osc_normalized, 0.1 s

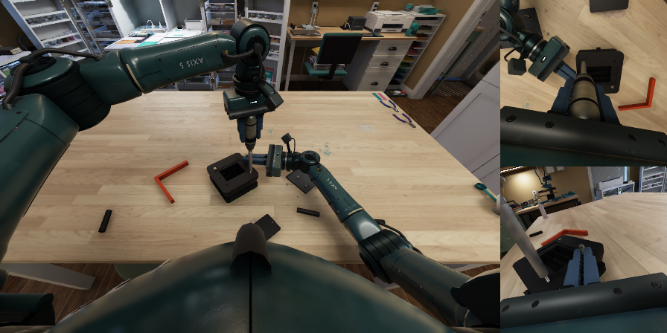R 540 12 840, 18 98 -10, 98 -18 0, 3. L 485 1 985, 0 -1 -100, -34 94 -1, 33. Base. Head 0 48. Camera 107 0 1280, 67 0 -74, 0 -100 0

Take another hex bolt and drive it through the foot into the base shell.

[0.000, 0.000, 0.000, 0.000, 0.000, 0.000, 0.89, 0.003, 0.002, -0.004, 0.000, 0.000, 0.000, 1.00, 0.000, 0.000, 0.000, 0.000, 0.000]
